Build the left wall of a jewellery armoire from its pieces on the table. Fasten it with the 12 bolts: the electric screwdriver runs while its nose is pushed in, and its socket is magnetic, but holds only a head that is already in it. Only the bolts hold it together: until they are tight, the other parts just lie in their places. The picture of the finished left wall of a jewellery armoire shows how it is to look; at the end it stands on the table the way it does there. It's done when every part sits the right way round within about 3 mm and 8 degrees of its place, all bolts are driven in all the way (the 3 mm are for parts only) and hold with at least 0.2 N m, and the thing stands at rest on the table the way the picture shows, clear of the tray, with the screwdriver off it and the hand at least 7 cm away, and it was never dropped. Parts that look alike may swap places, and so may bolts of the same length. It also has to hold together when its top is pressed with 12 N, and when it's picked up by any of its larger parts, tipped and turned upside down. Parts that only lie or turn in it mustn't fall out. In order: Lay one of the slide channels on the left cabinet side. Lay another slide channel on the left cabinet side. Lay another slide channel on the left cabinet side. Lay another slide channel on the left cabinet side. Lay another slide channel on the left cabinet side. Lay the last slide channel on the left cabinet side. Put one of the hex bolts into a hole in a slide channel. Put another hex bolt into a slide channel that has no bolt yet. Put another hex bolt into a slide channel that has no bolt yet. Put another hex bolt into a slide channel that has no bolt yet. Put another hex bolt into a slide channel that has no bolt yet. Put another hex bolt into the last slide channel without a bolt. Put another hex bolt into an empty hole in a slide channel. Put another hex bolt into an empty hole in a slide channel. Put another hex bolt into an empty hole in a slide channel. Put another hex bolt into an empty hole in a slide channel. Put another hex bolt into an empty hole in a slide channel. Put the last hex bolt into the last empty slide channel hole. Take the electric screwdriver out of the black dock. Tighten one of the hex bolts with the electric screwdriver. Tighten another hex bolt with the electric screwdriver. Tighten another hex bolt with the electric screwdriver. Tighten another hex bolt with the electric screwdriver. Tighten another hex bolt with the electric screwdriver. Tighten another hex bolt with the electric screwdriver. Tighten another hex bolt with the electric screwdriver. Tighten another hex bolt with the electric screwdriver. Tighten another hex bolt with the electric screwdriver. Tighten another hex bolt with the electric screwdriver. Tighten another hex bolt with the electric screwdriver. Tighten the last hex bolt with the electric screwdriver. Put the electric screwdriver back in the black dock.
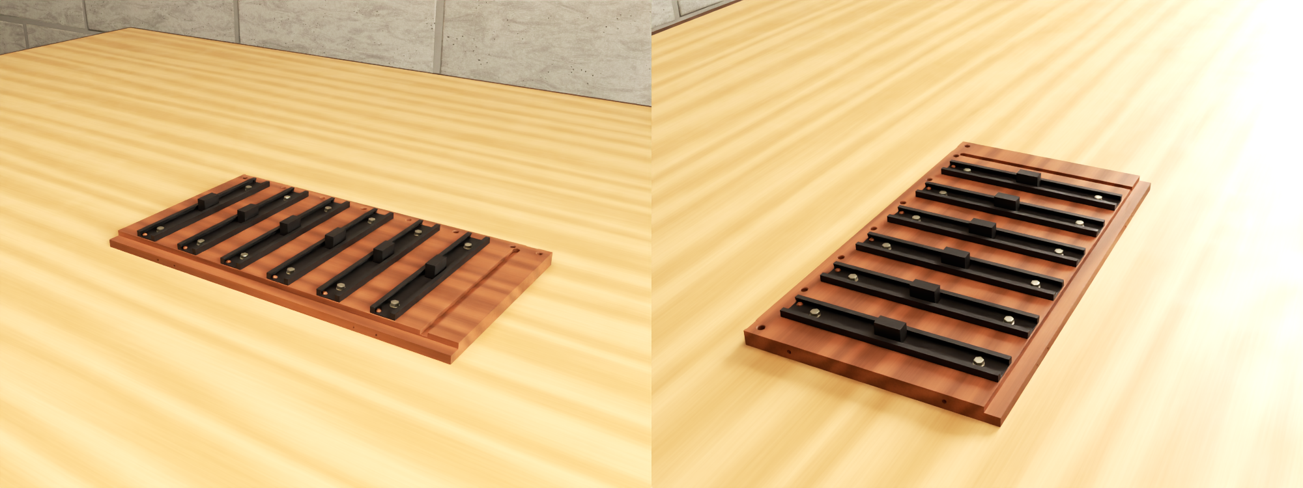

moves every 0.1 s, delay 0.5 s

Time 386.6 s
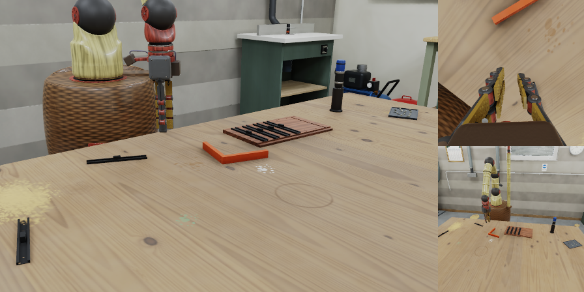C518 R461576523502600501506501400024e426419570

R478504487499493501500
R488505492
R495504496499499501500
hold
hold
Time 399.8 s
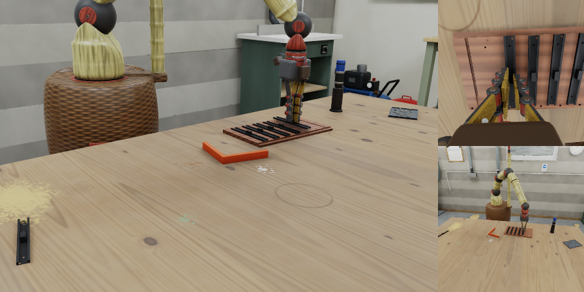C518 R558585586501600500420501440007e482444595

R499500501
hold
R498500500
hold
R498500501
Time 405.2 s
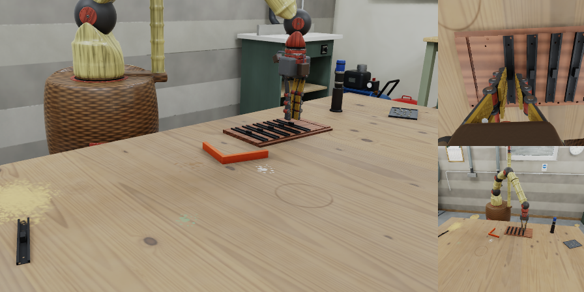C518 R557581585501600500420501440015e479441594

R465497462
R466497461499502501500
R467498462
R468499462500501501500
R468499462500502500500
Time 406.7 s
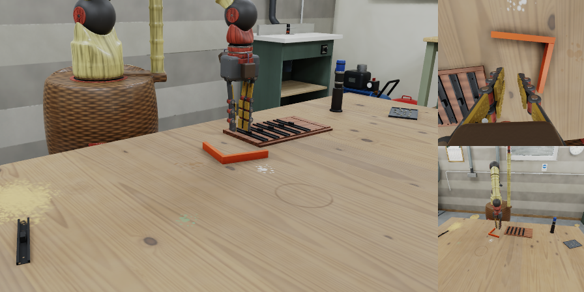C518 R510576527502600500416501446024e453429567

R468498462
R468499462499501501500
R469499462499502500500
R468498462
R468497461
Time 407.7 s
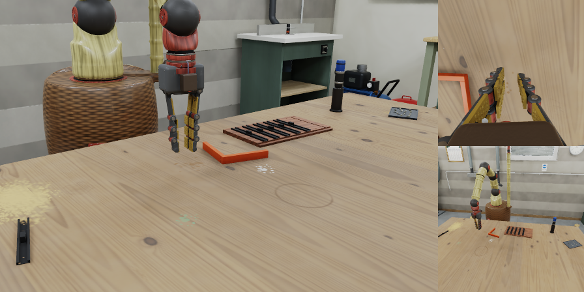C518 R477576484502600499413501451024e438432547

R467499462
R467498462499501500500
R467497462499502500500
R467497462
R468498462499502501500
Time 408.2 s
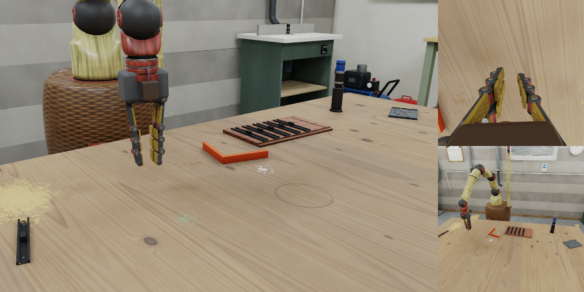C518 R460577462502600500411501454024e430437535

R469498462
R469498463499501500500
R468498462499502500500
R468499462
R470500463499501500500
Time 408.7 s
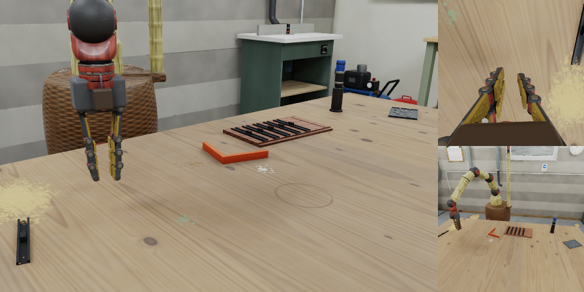C518 R443577441501600499410501457024e422444524

R472501465499501500500
R478503473
R484505482499501500500
R491504491
R497502497
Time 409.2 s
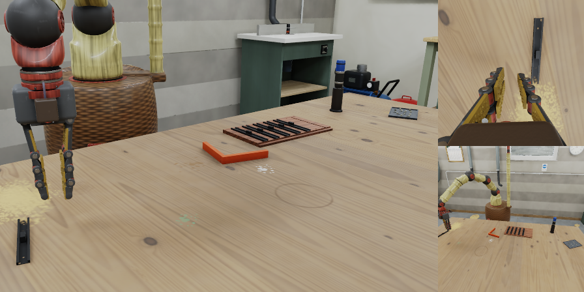C518 R427577420502600499409501459024e415455512

R500501501
hold
hold
R500498501
hold
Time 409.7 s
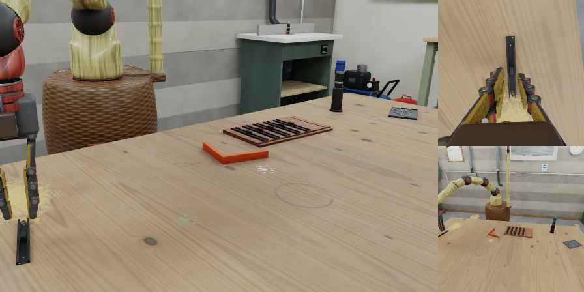C518 R420580411502600499408501460024e411462506

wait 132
R500498501500500500492
R500500501
R499502501
R499506501
R498510501
R498513501
R499513500
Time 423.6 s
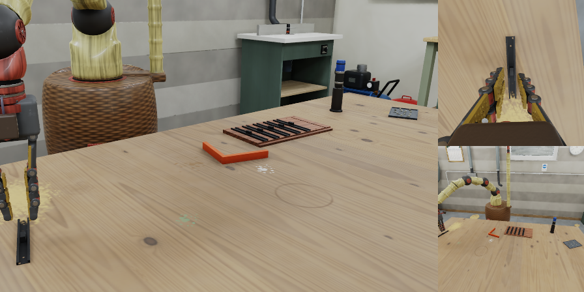C518 R420580411502600499408501460024e411463506

R500511500
R500508501
R500504501
R499502501
hold
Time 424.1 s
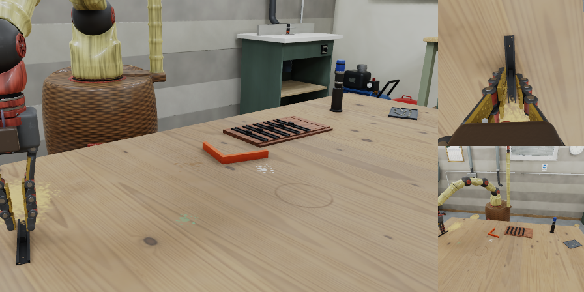C518 R419586411502600499408501460016e411466505

hold
hold
R500499501
hold
hold
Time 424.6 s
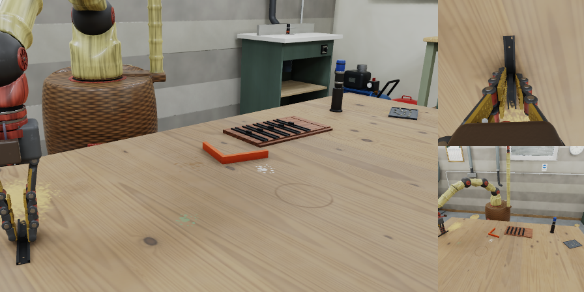C518 R419590411502600499408501460016e411468504

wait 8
R500498501500501500491
hold
hold
hold
hold
hold
hold
R499498501500500500497
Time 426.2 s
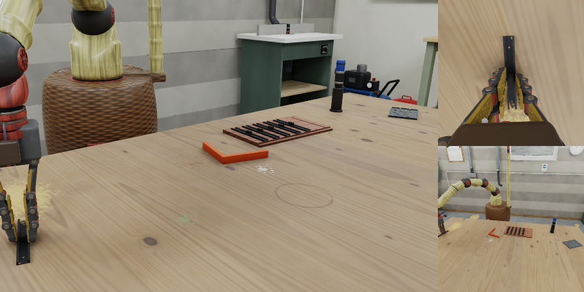C518 R420590411501600499408501461016e411468504

hold
hold
hold
R500497501
R500494502
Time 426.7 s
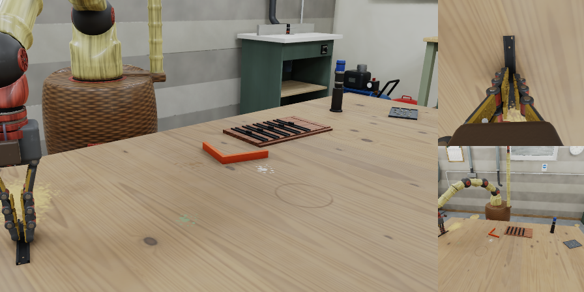C518 R419590411501600499408501461008e411468504

R500487502
R500480501
R502474503500498500500
R505473508500496500500
R512476516500492500500
R519483524500487500500
R526490532500483500500
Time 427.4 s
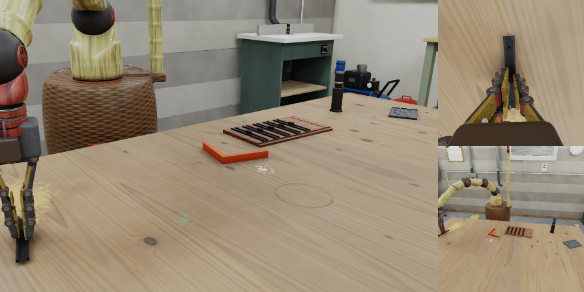C518 R419587411501600499408501461007e411466505

R531495539500480500500
R533498542500479500500
R532499542501478500500
R532499541501478500500
R533498541501479500500
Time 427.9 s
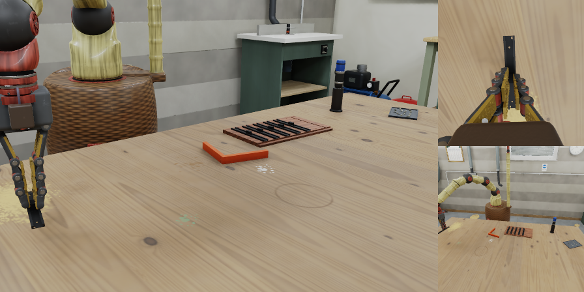C518 R426576418502600498415500447007e415453513

R533497542501479500500
R532496542501478499500
R531497541501478499500
R532498539501479500500
R532498539501479500500
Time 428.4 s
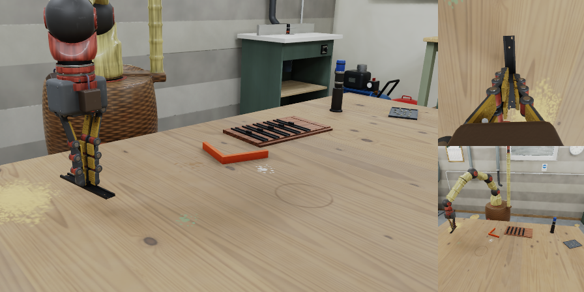C518 R444576440501600498442500419007e423442525

R530497540501478499500
R530498540500478499500
R531499539500479499500
R533499538501479500500
R533500539501478500500
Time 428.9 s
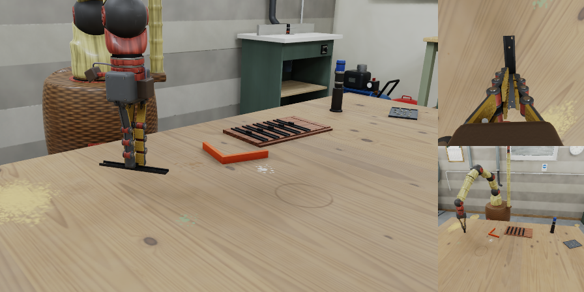C518 R462575462501600499478500402007e431435537

R533501540501478499500
R533500541501479499500
R533499541501479499500
R533499542500478499500
R533498541500478499500
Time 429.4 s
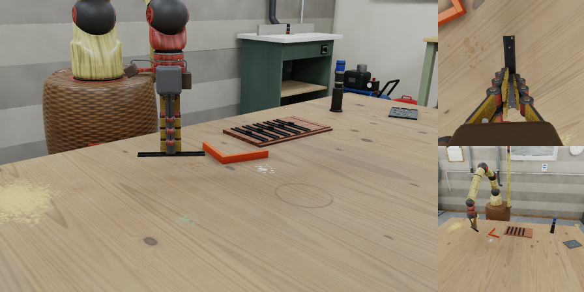C518 R479575483501600500518499402007e439431548

R533497539501479500500
R533498539501479500500
R533499540501478499500
R532498542501478499500
R532497542501479499500
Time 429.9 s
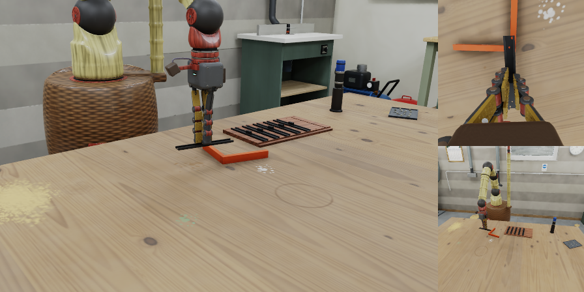C518 R497576506501600500556499417007e447429559

R532497541501479499500
R532497540501478499500
R533497539501478499500
R533498539500479499500
R532499539500479500500
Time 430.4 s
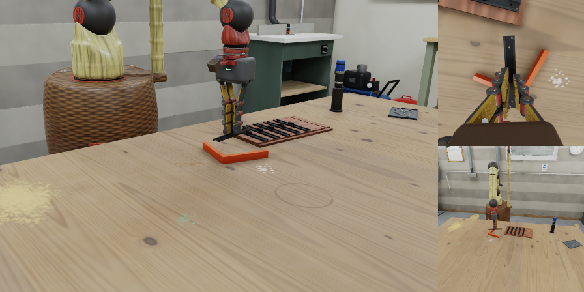C518 R515576528500600501584500445007e455430569

R532499540501478500500
R533498540501478499500
R532499541501479499500
R533498541501479499500
R534498541501479499500
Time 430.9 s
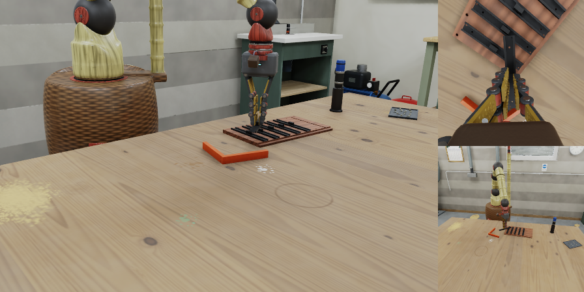C518 R533576550500600501598500483007e464432579

R533498541501478499500
R532498541500478499500
R530499537500480499500
R527502532501483499500
R519508523501488500500
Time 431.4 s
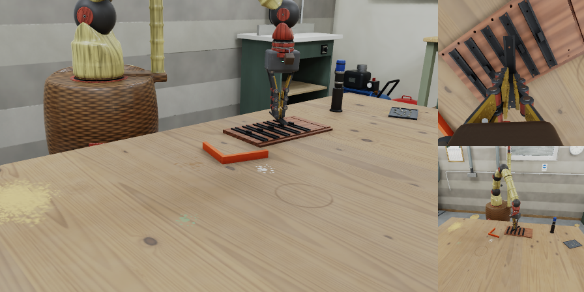C518 R550576572499600501597500523007e474436589

R512513515501492499500
R504515508500496499500
R500513503
R499508501
R498503500
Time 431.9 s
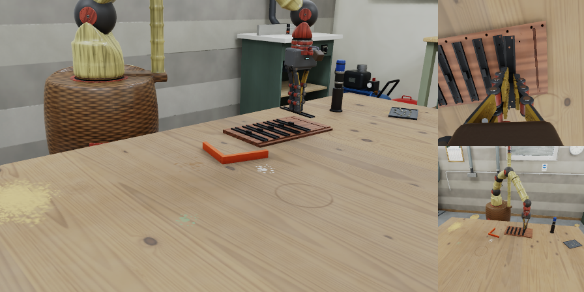C518 R566577592499600501583500556007e483444597

hold
R499498500
hold
hold
hold
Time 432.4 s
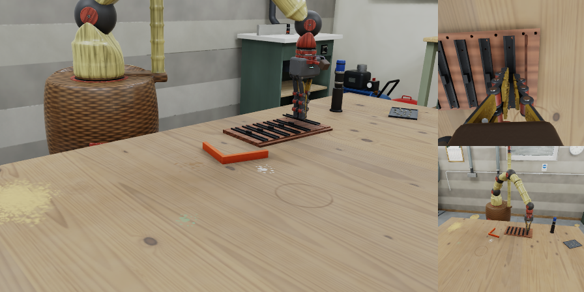C518 R568585595500600501580500560007e486448598

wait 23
R498500500
R498501500
R499502500500499500500
R499502500
R499502500
R499501501
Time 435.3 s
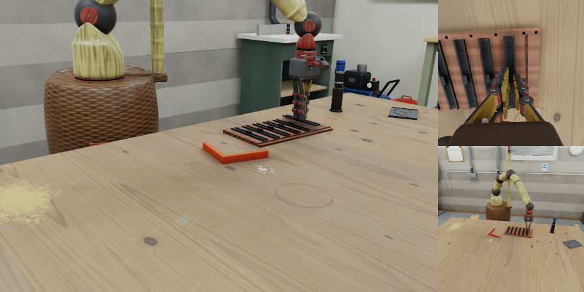C518 R568585594500600501580500560007e486448598

R499500501
R498501501
hold
hold
R498501501
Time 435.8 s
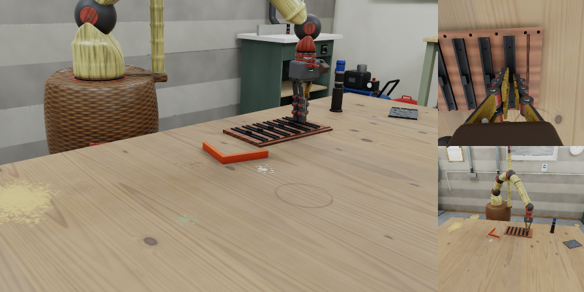C518 R568587594500600501580500560007e487449598

hold
hold
hold
hold
hold
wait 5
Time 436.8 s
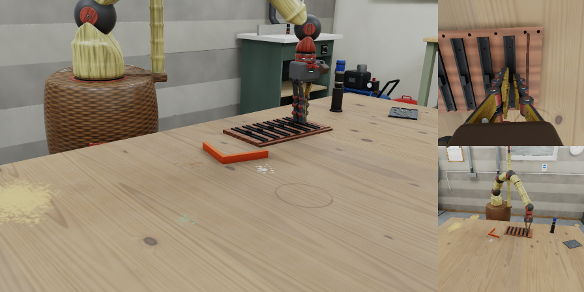C518 R568587594500600501580500560007e487449598

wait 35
R498500501501500500508
hold
hold
hold
hold
hold
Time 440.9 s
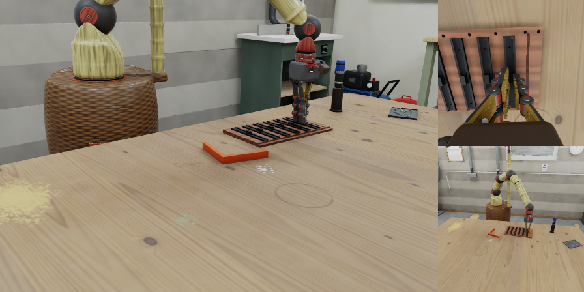C518 R568587594500600501580499560007e487449598

hold
hold
hold
hold
R497499500
R497497500
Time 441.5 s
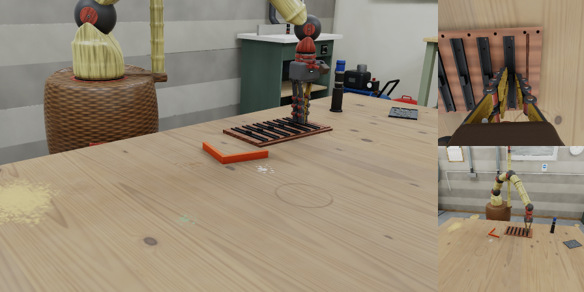C518 R568587594500600502580499560015e487449598

R498492500
R499484500
R500474500
R500466500
R500462500
R499460499
R498460500
R499459501
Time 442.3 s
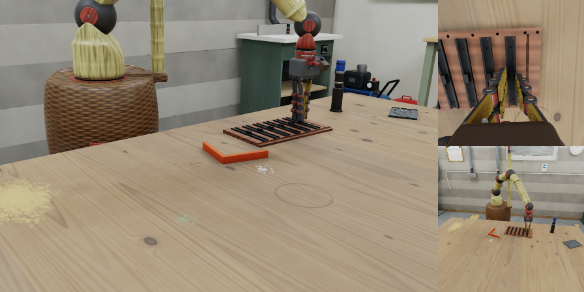C518 R568582594500600502580499560015e485446598

R499460502
R499460502
R500459501
R499459500
R498461500
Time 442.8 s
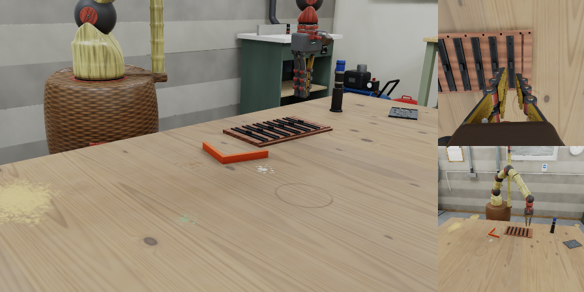C518 R568561593500600502580499560015e477436598

R498464500
R498472500
R500480501
R500488502
hold
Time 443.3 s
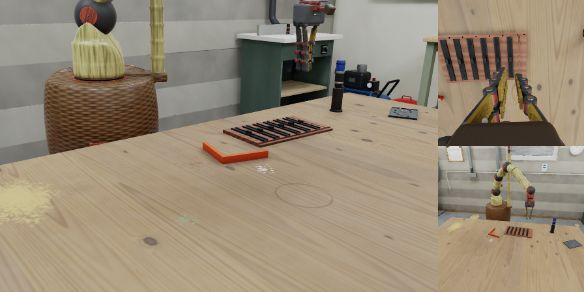C518 R568540594500600502580499561015e470428598

hold
hold
hold
hold
hold
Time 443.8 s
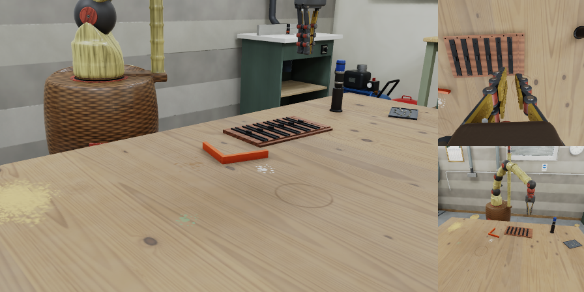C518 R568532594500600502580499561015e468426599

B499501500
B498504500
B496507500
B494509500
B493512500
B491515500
B489518500
B488520500
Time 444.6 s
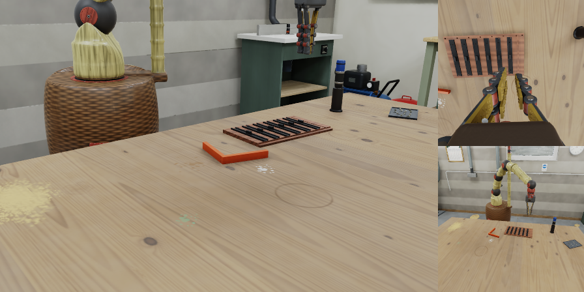C518 R569532594500600502580499561015e470426600

B486522500
B485525500
B484528500
B482530500
B481531500
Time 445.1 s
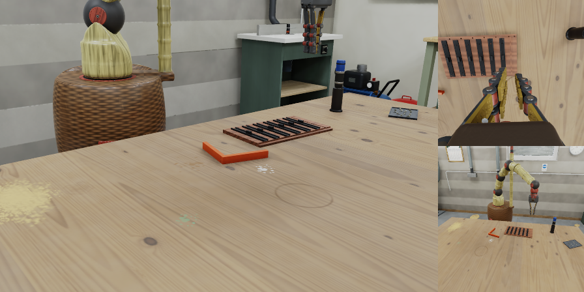C518 R576532600500600502580499561015e477426606

R498498501 B480533500
B479534500
B478536500
B478537500
B477538500
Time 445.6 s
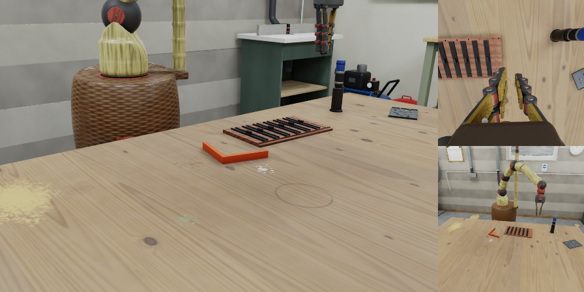C518 R588532612500600502580499561015e490426618

B476539500
B476540499
B476540499
B476540500
B476540500
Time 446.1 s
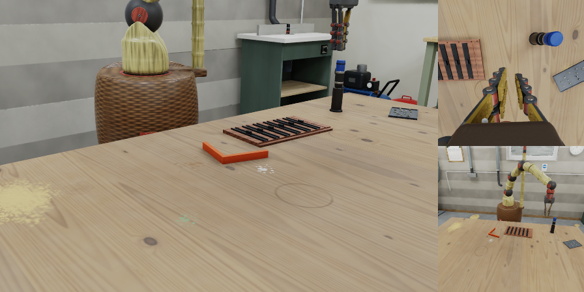C518 R605532626500600502580499561015e507426633

B476540500
B476539500
B476539500
B477538500
B478537500
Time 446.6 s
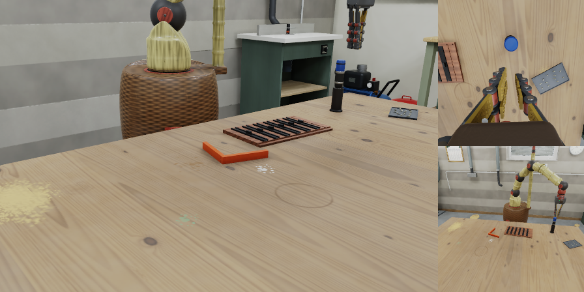C518 R623532642500600502580499560015e525426649

B479535500
B479534500
B480533500
B482531500
B483528500
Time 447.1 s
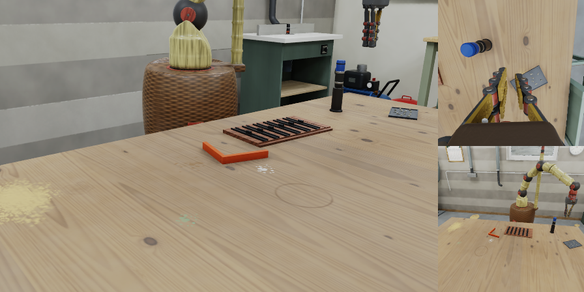C518 R641532659500600502580499560015e543426665

B484526500
B485524500
B487522500
B488520500
B490517500
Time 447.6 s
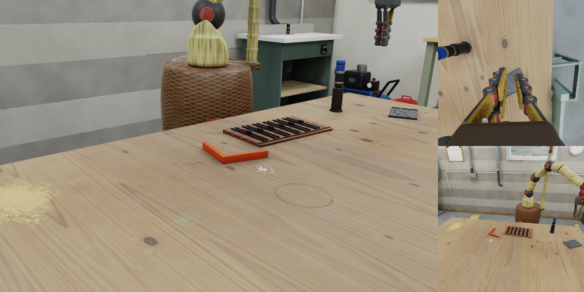C518 R656532672500600502580499560015e558426678

B492514499
B493511500
B494509500
B497506500
hold
